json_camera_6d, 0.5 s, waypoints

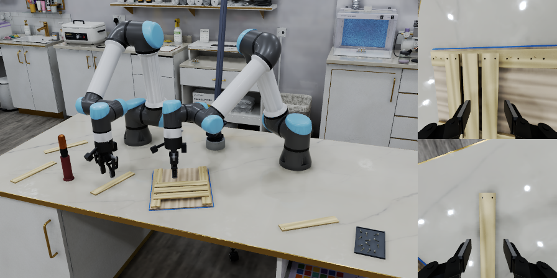R -432 136 1743, 2 91 40, -79 -24 56, 54. L -143 135 1719, 3 97 23, -7 -23 97, 56. Camera 905, -2 -91 -41
{"right": {"position": [-0.432, 0.136, 1.743], "rotation": [-0.610, 0.329, -0.721, -0.792, -0.236, 0.563], "gripper": 0.054}, "left": {"position": [-0.143, 0.135, 1.719], "rotation": [-0.997, 0.042, -0.066, -0.074, -0.229, 0.971], "gripper": 0.056}}

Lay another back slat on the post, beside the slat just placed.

{"right": {"position": [-0.433, 0.180, 1.762], "rotation": [-0.610, 0.331, -0.720, -0.792, -0.237, 0.563], "gripper": 0.045}, "left": {"position": [-0.143, 0.135, 1.719], "rotation": [-0.997, 0.044, -0.067, -0.075, -0.230, 0.970], "gripper": 0.056}}
